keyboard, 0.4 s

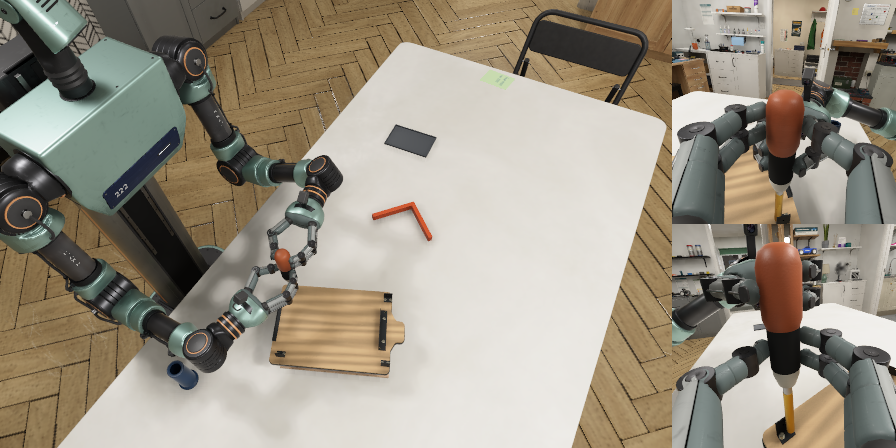R -161 883 465, 66 -3 75, 75 2 -66, 23, tips 0 -20 143, 12 20 145, -12 20 145. L -154 833 475, -36 6 -93, -93 0 36, 27, tips 0 23 145, 12 -22 146, -12 -22 147. Base. Camera 1088, -4 83 56, 100 5 0

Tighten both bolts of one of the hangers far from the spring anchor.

R> r1 q4 z4 thumb 0 -30 14 index 0 24 9 middle 0 24 9 L> r2 w1 q3 x15
